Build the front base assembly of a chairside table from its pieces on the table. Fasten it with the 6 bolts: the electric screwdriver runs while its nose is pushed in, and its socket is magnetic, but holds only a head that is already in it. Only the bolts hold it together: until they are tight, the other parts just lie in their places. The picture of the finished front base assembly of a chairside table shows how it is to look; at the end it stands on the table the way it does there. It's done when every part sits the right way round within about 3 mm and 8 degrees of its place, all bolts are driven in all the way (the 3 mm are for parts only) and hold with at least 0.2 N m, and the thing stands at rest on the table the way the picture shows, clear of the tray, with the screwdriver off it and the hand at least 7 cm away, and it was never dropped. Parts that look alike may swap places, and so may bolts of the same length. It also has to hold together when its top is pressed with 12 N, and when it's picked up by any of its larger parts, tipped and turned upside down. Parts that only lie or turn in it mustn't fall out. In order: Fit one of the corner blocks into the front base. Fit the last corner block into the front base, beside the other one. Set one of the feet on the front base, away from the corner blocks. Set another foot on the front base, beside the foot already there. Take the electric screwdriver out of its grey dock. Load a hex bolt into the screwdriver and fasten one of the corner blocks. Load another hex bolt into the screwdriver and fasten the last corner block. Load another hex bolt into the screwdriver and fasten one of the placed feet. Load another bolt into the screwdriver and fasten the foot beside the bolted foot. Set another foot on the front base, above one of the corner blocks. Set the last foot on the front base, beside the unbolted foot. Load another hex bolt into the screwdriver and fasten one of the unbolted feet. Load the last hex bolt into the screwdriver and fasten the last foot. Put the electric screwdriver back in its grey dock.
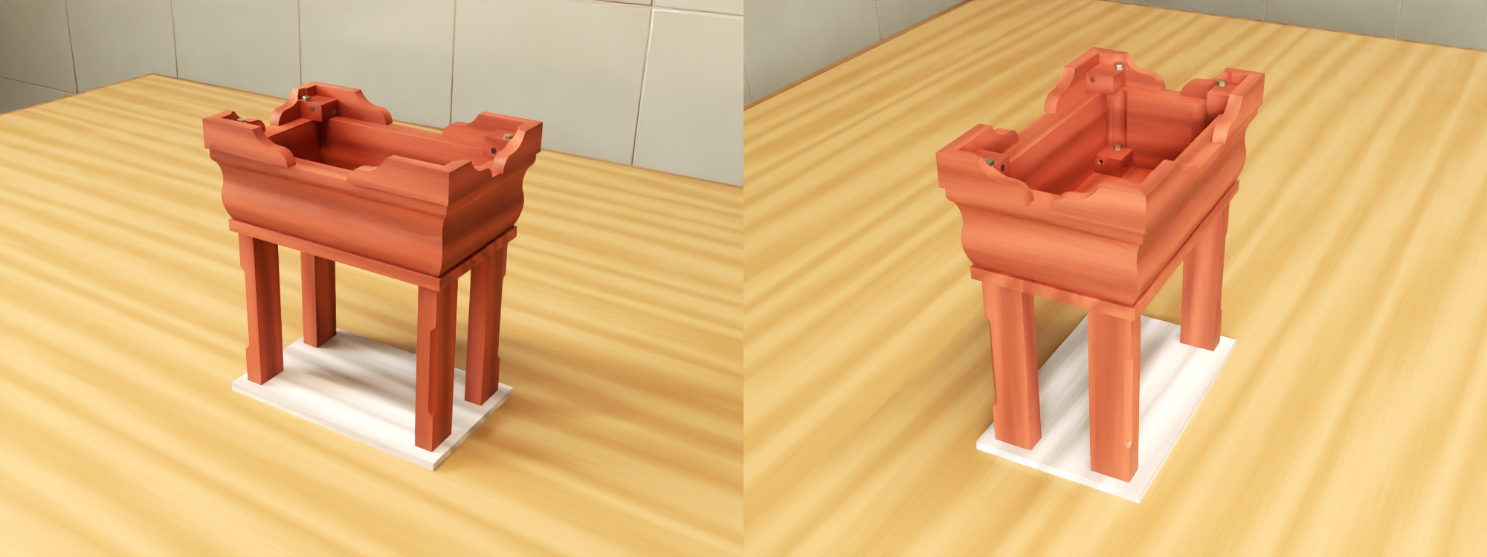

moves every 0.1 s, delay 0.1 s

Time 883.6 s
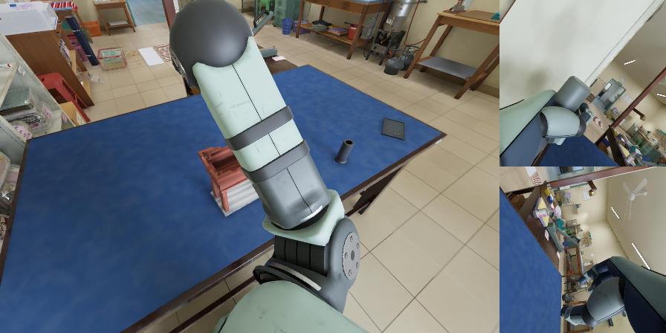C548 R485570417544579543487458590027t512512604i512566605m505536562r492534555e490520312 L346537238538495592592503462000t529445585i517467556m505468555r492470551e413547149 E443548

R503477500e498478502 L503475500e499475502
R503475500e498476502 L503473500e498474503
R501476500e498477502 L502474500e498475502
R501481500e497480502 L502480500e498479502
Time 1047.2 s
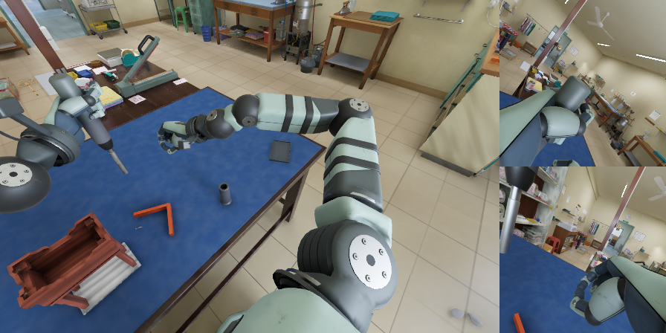C548 R441596353444581483431466564000t515534590i516542591m506537556r492535550e554565343 L435547336564498577577501436000t529445586i517467555m505467555r492470551e417522219 E453548

R533496529 Lm500493493
R534496528
R536497528
R536497528 Lt500499499
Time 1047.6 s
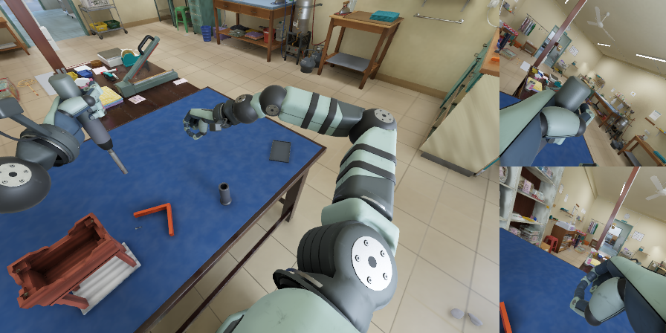C548 R456595366444581483431466564000t515534590i516542591m506537556r492535550e566569338 L434547336564498577577501436000t529445586i517467556m505467555r492470551e417522219 E453548

R536497528
R537497528
R537497528
R536497528
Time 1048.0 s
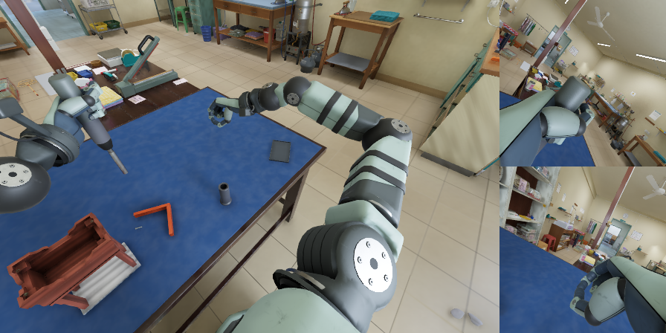C548 R472594380444581483431466564000t515534590i516542591m506537556r492535550e573572334 L434547336564498577577501436000t529445586i517467556m505467555r492470551e417522219 E453548

R536496528
R537495528
R535494526
R531494524
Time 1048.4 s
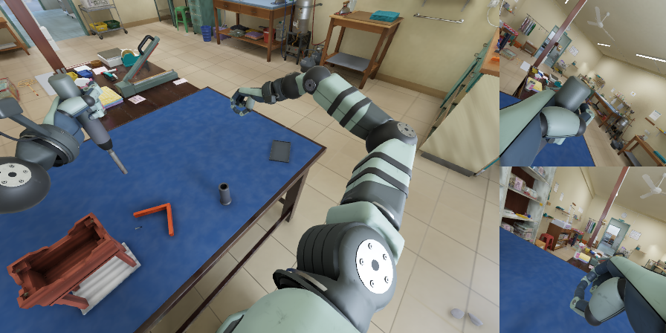C548 R488593393444581483431466564000t515534590i516542591m506537556r492535550e575573333 L434547336564498577577501436000t529445586i517467556m505467555r492470551e416522219 E453548

R525496519
R518497514
R511498508
Lm499493492r498492494
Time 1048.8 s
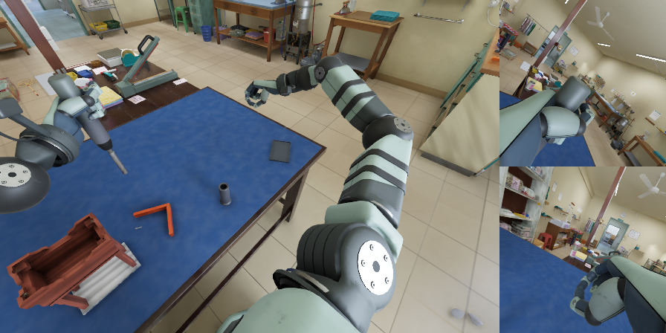C548 R498591402444581483431466564000t515534590i516542591m506537556r492535550e573570334 L434547336564498577577501436000t529445586i517467556m505467555r492470551e416522219 E453548

hold
Lt499498499
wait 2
Lm501493492 B501501500
Lr500491493 B505508500
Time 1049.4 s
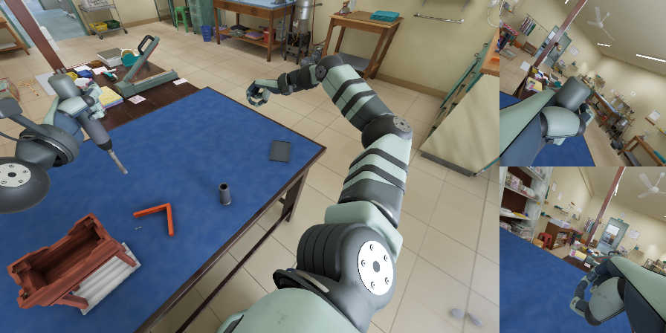C548 R498592402444581483431466564000t515534590i516542591m506537556r492535550e572570335 L434547336564498577577501436000t529445586i517467555m504467555r491470551e416522219 E453548

B511521500
B518534500
B523543500
Lt500499499 B526548500
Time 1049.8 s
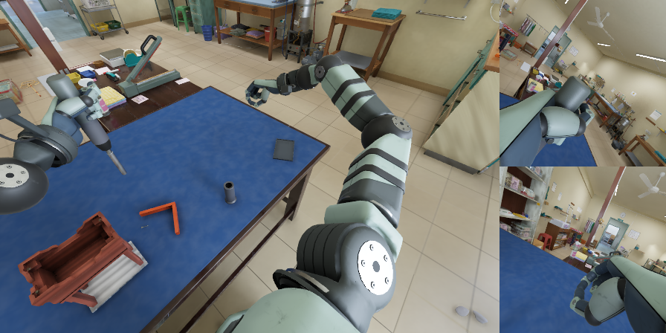C548 R497592402444581483431466564000t515534590i516542591m506537556r492535550e569570334 L433547335564498577577501436000t529445586i517467555m505468555r492470550e413522217 E453548

B526548500
Lr500491494 B524543500
R507500501 B519534500
B512522500
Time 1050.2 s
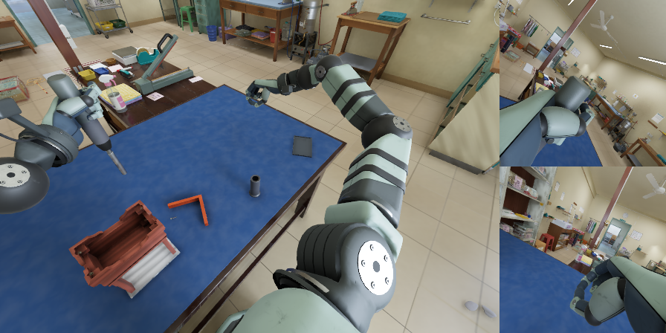C548 R499591402445581483431466564000t515534590i516542591m506537556r492535550e574570335 L434547336564497577577501436000t529445585i517467555m505468555r492470550e418522219 E453548

R504499499500500501500
hold
Lr499491494
Lm500493493
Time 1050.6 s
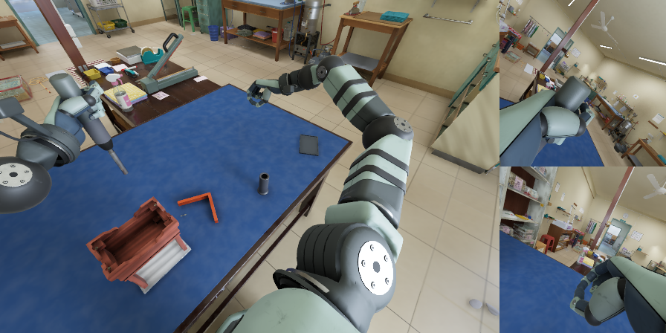C548 R499591402444581483431466564000t515534590i516542591m506537556r492535550e574570335 L435547336564497576577501436000t529445585i517467555m505468555r492470550e418522219 E453548

hold
R495498497
hold
hold
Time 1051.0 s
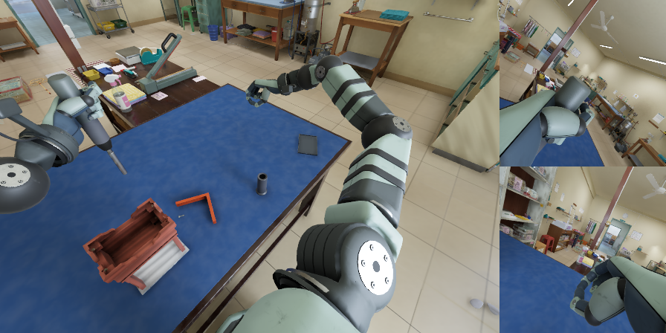C548 R498591402444581483431466564000t515534590i516542591m506537556r492535550e572570335 L434547336564498577577501436000t529445585i517467555m505467555r492470550e416522219 E453548

hold
hold
hold
Lr499491495
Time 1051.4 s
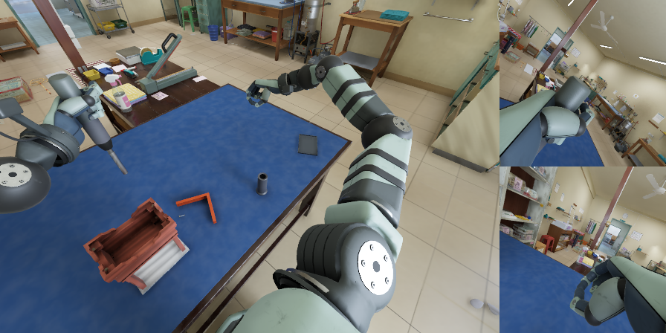C548 R498592402444581483431466564000t515534590i516542591m506537556r492535550e572570335 L434547336564498577577501436000t529445585i517467555m505467555r492470550e416522219 E453548

hold
hold
hold
hold
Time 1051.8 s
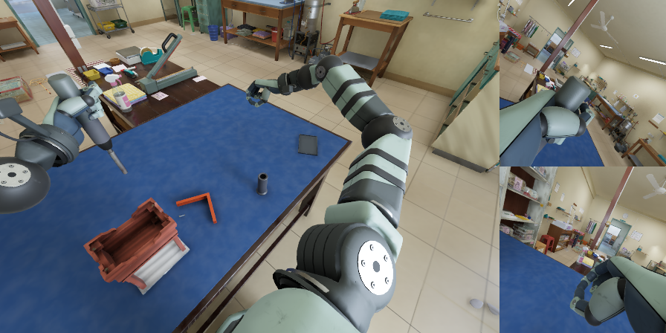C548 R498591402444581483431466564000t515534590i516542591m506537556r492535550e572570335 L434547336564498577577501436000t529445585i517467555m505467555r492470551e416522219 E453548

hold
Lr499491494
hold
Lt499500499
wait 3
Lt500499500
Lr499492493
Lm500493492
hold
